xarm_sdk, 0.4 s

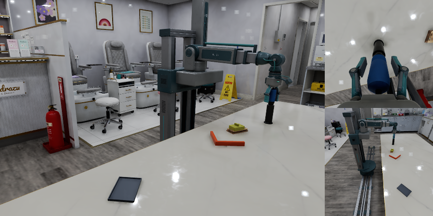R 587 30 141, 0 -1 -100, -32 -95 1, 64. Base. Camera 1037 -1267 425, -70 66 -27, 69 73 0
arm.set_servo_cartesian([586.6, 30.3, 141.2, 179.6, -0.2, -18.9])
arm.set_gripper_position(569)
base.move(0.0, 0.0, 0.0)

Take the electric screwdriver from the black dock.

arm.set_servo_cartesian([586.8, 30.1, 134.0, 179.6, -0.3, -18.9])
base.move(0.0, 0.3, 0.0)
